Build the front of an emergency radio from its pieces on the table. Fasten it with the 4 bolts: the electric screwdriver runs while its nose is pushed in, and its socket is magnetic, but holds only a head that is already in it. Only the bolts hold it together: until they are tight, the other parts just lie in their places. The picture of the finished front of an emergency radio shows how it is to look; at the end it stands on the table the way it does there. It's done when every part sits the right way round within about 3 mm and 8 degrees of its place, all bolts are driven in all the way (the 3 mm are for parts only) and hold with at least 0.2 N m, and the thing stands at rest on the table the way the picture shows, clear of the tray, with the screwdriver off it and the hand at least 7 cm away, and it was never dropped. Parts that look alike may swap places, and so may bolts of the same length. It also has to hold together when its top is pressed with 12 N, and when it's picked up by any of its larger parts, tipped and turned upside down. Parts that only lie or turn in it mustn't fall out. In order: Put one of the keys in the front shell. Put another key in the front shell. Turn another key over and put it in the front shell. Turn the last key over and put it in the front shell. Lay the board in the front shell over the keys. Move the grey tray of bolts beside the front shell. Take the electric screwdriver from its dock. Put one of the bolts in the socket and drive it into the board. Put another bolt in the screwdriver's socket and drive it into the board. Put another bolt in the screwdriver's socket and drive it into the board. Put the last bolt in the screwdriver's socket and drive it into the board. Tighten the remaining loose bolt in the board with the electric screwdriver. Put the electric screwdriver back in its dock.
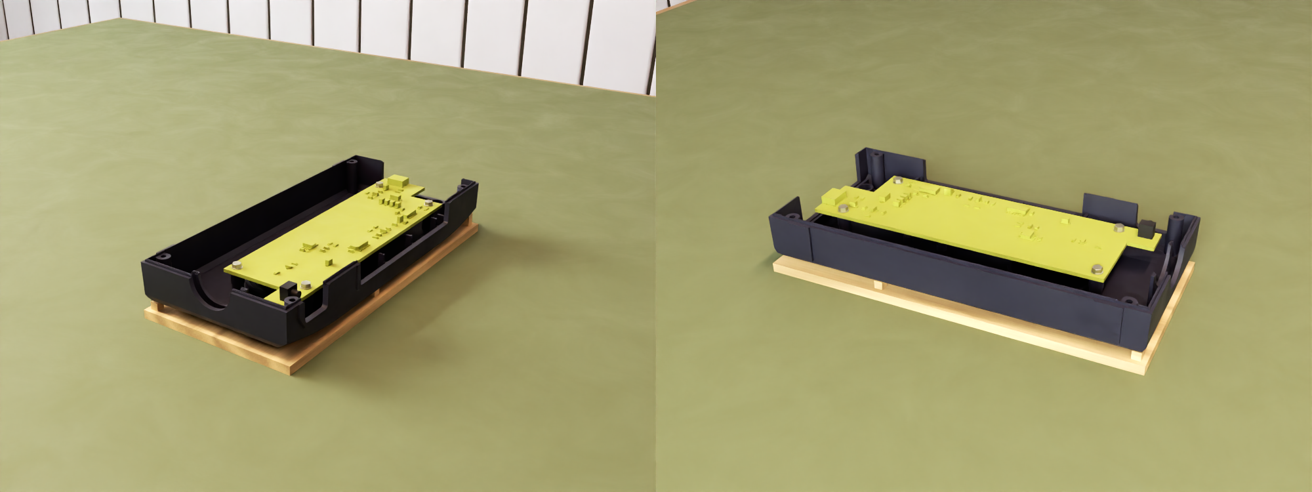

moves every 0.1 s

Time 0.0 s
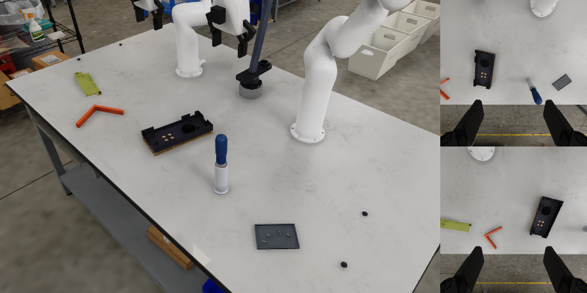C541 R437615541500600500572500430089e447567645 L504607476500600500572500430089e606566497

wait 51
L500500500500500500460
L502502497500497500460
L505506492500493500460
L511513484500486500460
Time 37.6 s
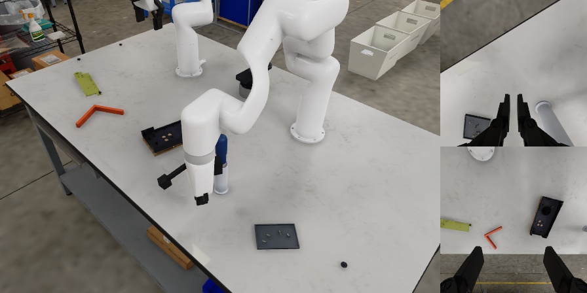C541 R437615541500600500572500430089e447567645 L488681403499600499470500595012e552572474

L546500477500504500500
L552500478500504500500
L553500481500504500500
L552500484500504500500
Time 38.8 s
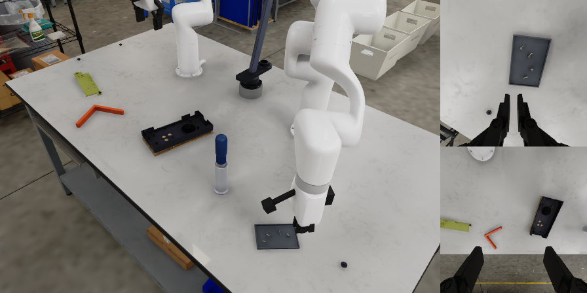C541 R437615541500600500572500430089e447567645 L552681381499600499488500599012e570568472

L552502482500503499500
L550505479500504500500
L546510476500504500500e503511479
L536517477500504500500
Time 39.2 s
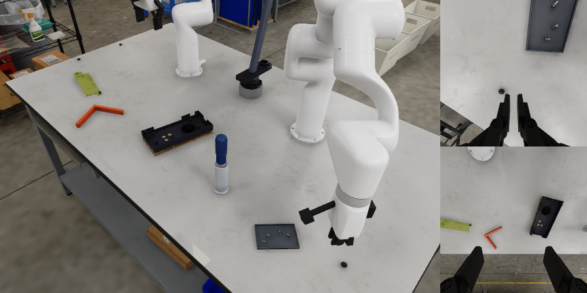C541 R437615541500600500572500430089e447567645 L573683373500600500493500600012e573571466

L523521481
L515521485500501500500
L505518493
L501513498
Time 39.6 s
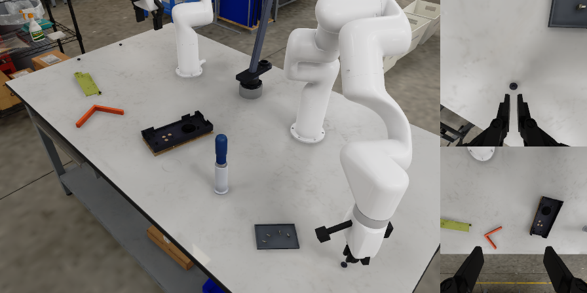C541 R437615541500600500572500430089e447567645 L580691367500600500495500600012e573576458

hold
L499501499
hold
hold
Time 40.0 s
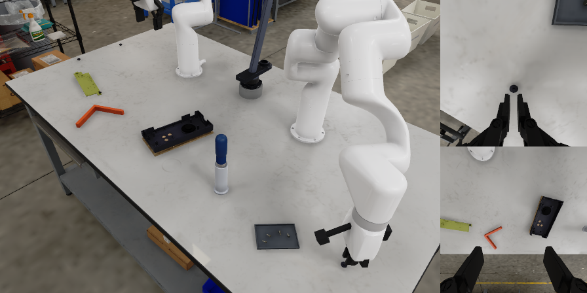C541 R437615541500600500572500430089e447567645 L580693367500600500495500600012e573577457

hold
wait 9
L499501500
L498502501
L496504501
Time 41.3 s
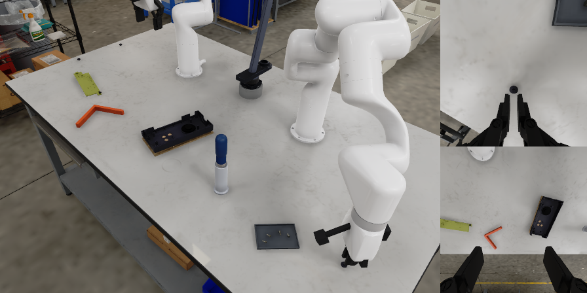C541 R437615541500600500572500430089e447567645 L579693367500600500495500600012e573577457

L496504500
L496504500
L497504499
L497505500
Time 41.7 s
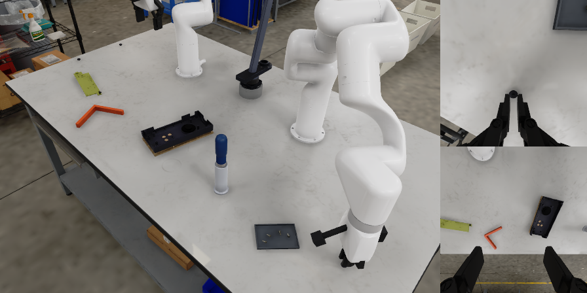C541 R437615541500600500572500430089e447567645 L578694367500600500495500600012e572577456

L498505500
L500504500
L500505500
L500505501
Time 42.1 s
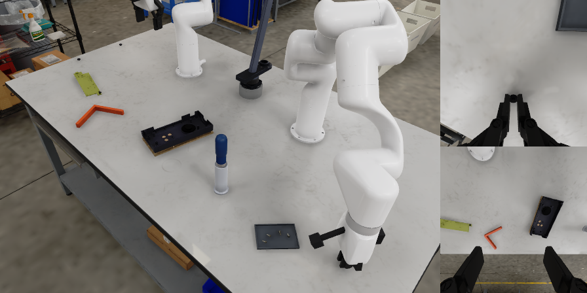C541 R437615541500600500572500430089e447567645 L577697367500600500495500600012e572578455

L500503500
L500502500
L500503500
L500502500
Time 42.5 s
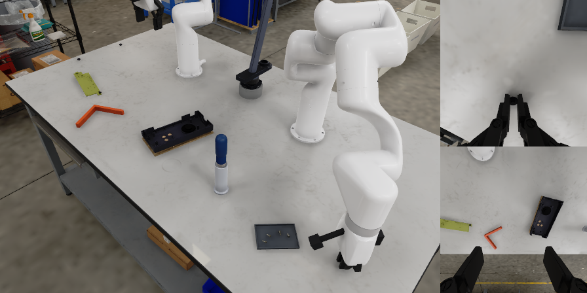C541 R437615541500600500572500430089e447567645 L577698367500600500495500600012e572579455

L500500500
hold
hold
hold
hold
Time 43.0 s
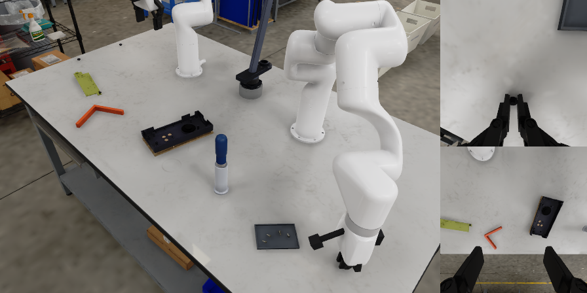C541 R437615541500600500572500430089e447567645 L577698367500600500495500600012e572578455

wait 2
L500500500500500500494
L500500500500500500494
L500500500500500500494
L500500500500500500495
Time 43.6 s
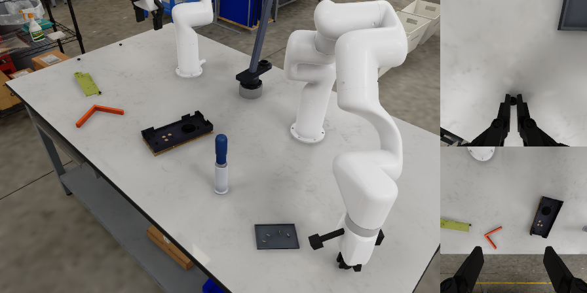C541 R437615541500600500572500430089e447567645 L577698367500600500495500600010e572578455

L500500500500500500495
L500500500500500500495
hold
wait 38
R499500501500500500460 L500499500
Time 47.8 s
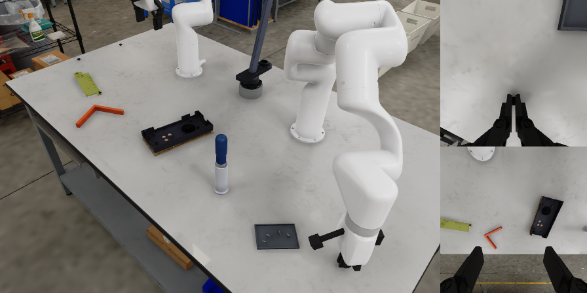C541 R437615541500600500572500430089e447567645 L577698367500600500495500600005e572578455

R496503504500504500460 L500494500
R490506509500509500460 L500486500
R482511517500516500460 L496477504
R475515523500523500460 L490473511500499500500
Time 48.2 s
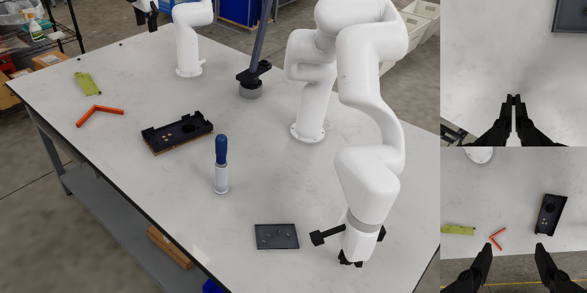C541 R435617543500600500566500425067e448569648 L577694367500600500495500600005e572576458

R470520529500528500460 L479469518500497500500
R467521532500531500460 L472470523500496499500
R466520533500532500467 L462476522500496500500
R465522534500532500500 L456485521501496500500
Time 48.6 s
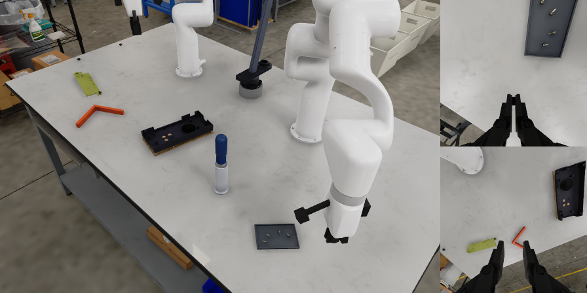C541 R420626557500600500524500403026e454572657 L566681376500600499490501600005e571569469

R465522534500532500500 L451494520501497500500
R465522534500533501500 L449498518500497500500
R467521532500532501500 L450500517500496500500
R466522533500533500500 L449499517500496500500
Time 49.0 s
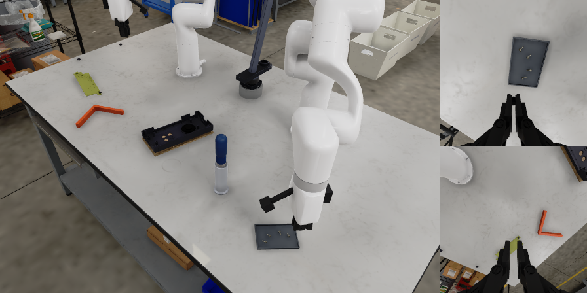C541 R405635570500600500478500403011e462575660 L545679383500600499485501599005e568567474

R465522533500533500500 L448499517500497500500
R465522533500532501500 L450501517500497500500
R465522532500532501500 L450500516500496500500
R465523533500532501500e504492486 L448500517500496500500
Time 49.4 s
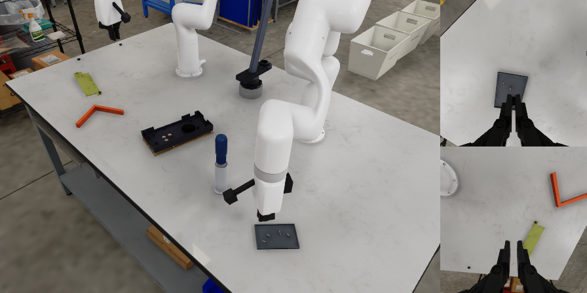C541 R391644584501600500435500424011e468572657 L523679390500600500480500598005e563568475

R465522533500532501500 L450499516500496500500
R465521534500532501500 L451500516501497500500
R465521533500532500500 L450499516500497500500
R465521533500533501500 L450500518500496500500
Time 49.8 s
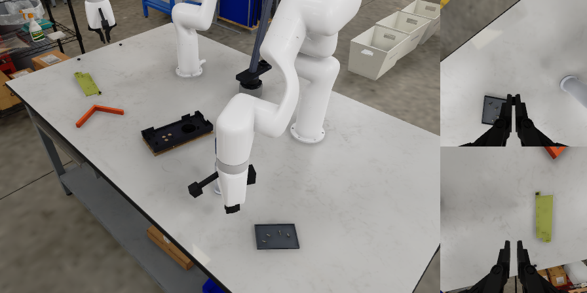C541 R376653597501600500408501461011e467568648 L503679396500600500474500597005e557570474

R465521533500533501500 L451501523500496500500
R465522534501533501500 L453500525500496500500
R465521532500532501500 L459500530500496500500
R465522533500532501500 L462501536500496500500
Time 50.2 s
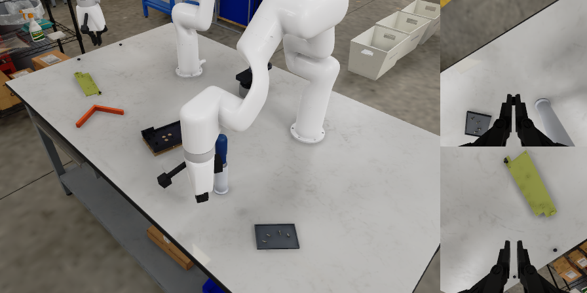C541 R362663611501600500400501508011e458563634 L483679407501600500469500595005e551572475

R465521533500532501500 L466500541499496501500
R464521533501532501500 L471500544500496501500
R464519532501532501500 L478499548500496500500
R463521533500532501500 L484500550500496500500
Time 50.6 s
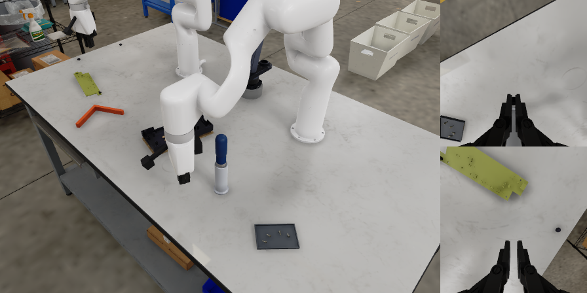C541 R347671625501600500415501552011e441564608 L471679424500600500463500593005e549571480

R463522533500533501500 L487499553500497500500
R464523532500533501500 L492500553500496500500
R464524529500531501500 L494500553500496500500
R468523529500529501500 L495500552500497500500
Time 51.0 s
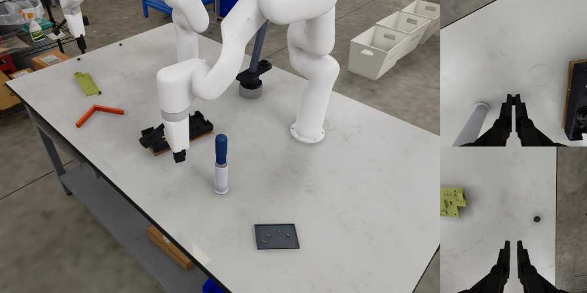C541 R332680638501600500448500585011e420577596 L467679447500600499458500591005e551568488

R473523523500524501500 L494500552500497500500
R481522516500518501500e474524500 L493500554501496500500
R490520507500509501500 L494500552501496499500
R495517500500503501500 L493499552500496500500
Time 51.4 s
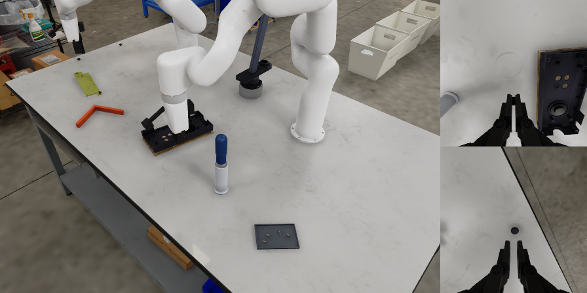C541 R324690646501600500473500596011e408587596 L464679468500600500453500588005e553566493

R498510500 L491501553500497500500
L490505551500497500500
L485509546500496500500
L481514541500496500500
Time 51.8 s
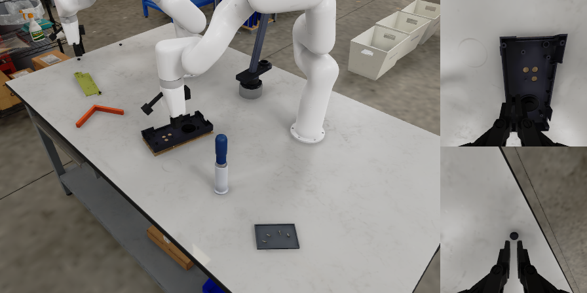C541 R324692646500600500473500596011e407588596 L459681489500600500449500586005e550567497

L483518528
L488520517500499500500
L493519506
L497517503
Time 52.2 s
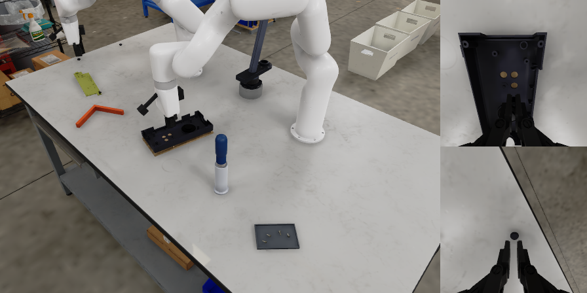C541 R324692646500600500473500596011e407588596 L453689498501600500446501584005e542571497

L499510500
hold
hold
hold
hold
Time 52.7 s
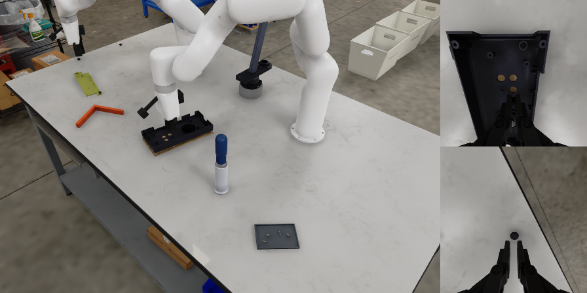C541 R324692646500600500473500596011e407588596 L453691498500600500446500584005e541572497

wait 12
L500501499
L498504497
L496507495500500501500
L496508496
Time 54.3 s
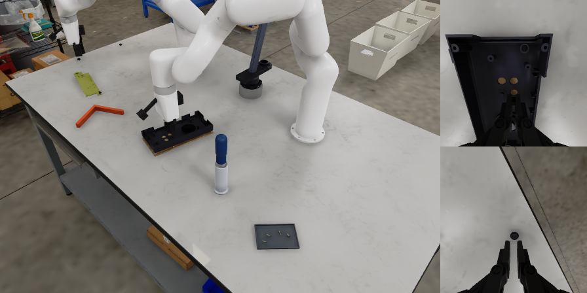C541 R324692646500600500473500596011e407588596 L452692497500600500446500584005e539573496

L498507498
hold
hold
hold
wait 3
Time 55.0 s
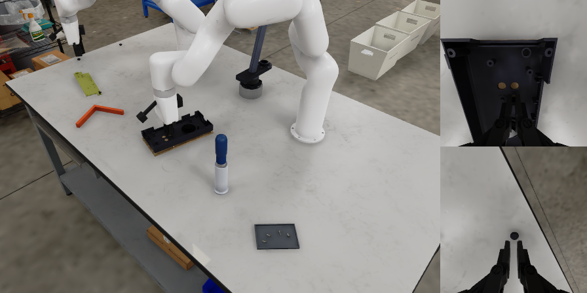C541 R324692646500600500473500596011e407588596 L452694496499600500446500584005e538573496

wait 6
L499501501499500499500
hold
hold
hold
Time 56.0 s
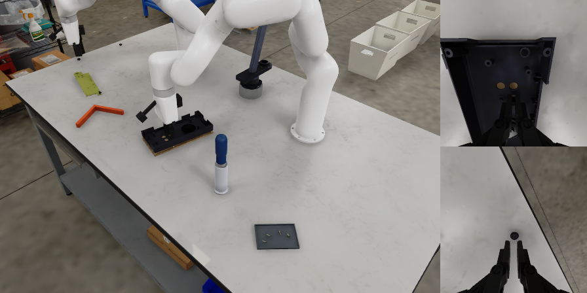C541 R324692646500600500473500596011e407588596 L451695497500600499446501584005e538574496

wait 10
L500502500
L500503500
L500504500
L499503500
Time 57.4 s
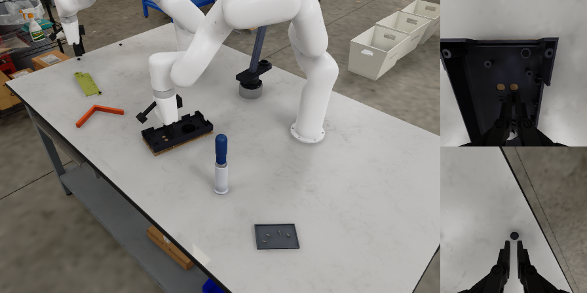C541 R324692646500600500473500596011e407588596 L451695497500600499446501584005e537574496

L500502500
hold
hold
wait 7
L500500500500500500505
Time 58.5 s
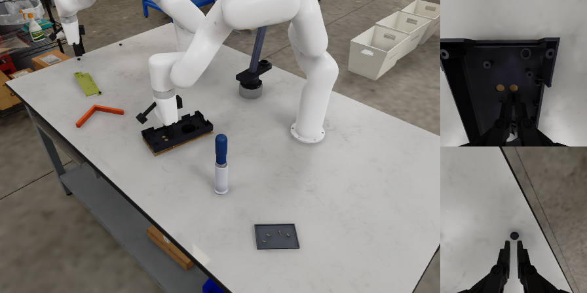C541 R324692646500600500473500596011e407588596 L451696497500600499446501584005e537574496

hold
hold
hold
hold
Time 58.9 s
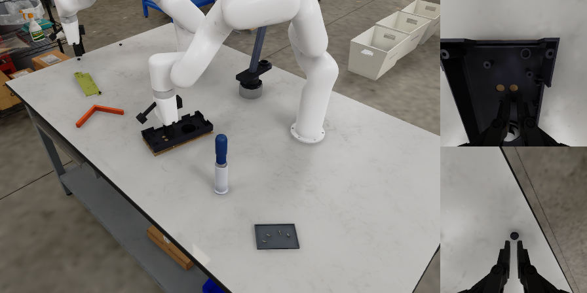C541 R324692646500600500473500596011e407588596 L451696497500600499446501584011e537574496

L500495500
L500488500
L499480500
L500476500
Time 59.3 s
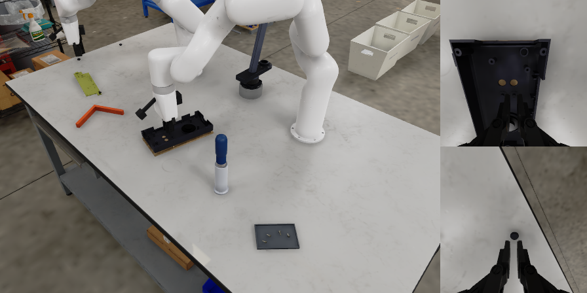C541 R324692646500600500473500596011e407588596 L451690497500600499446501584011e539573497

L500471500
L500467500
L500473500
L500482500
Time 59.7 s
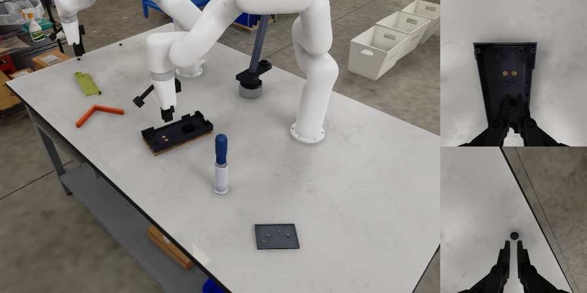C541 R324692646500600500473500596011e407588596 L451679496500600499446501584011e545569498

L501491500
hold
hold
hold
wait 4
